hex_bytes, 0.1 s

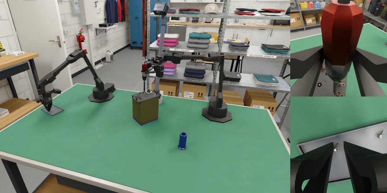R -704 719 1199, 1 100 2, -70 -1 71, 14. L -3 408 1148, -71 31 -63, -67 -2 74, 33. Camera 1507, 0 45 89, 100 0 0

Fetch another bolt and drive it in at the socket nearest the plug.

800800800800800800C9F7ED800804800800800A80
